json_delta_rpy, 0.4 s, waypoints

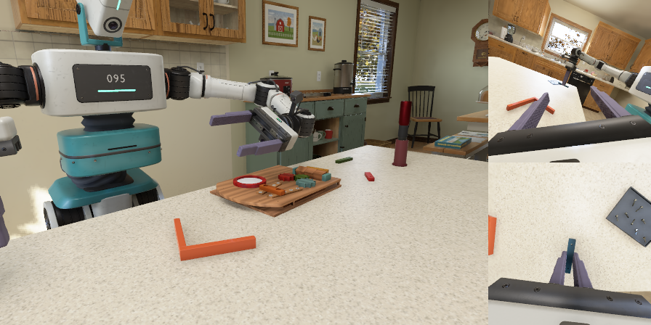R 493 -316 75, 0 8 -100, -24 -97 -8, 16. L 482 123 172, 0 -100 0, -87 0 50, 104. Base. Camera 1036 -296 283, -74 62 -25, 64 76 -2

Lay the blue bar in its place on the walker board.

{"right": {"position": {"x": -6.5, "y": 88.8, "z": 36.6}, "rotation": {"roll": 30.2, "pitch": 3.5, "yaw": -4.7}, "grip": 0.00}, "left": {"position": {"x": 0.0, "y": -0.2, "z": -0.4}}}
